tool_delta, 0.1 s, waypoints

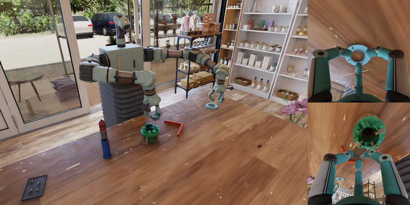R 6 539 882, 17 98 9, -60 3 80, 16, tips 0 -20 146, 16 10 145, -8 5 141. L 491 650 1278, -1 100 -1, 35 0 -94, 37, tips 0 27 132, 23 -13 132, -23 -13 132. Base. Camera 1460, 0 46 89, 100 1 0

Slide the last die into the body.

R522482499503509560485t500507497i494491496m500500500 L509498517501502497499t500501500i501501500m501501500 B500501500
